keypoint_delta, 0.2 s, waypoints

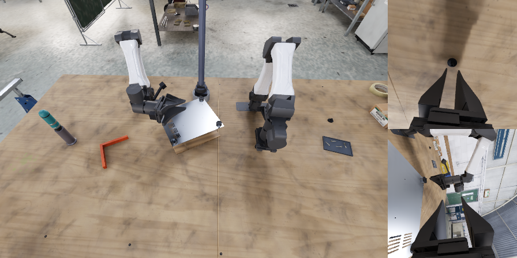R -63 513 540, 98 1 -21, 1 -100 1, 38. L 273 666 457, 1 100 -1, 99 -1 -14, 24. Camera 719, -3 78 62, 100 4 0

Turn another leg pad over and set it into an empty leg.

R514501499502497508501497505 L500500500500500500500500500
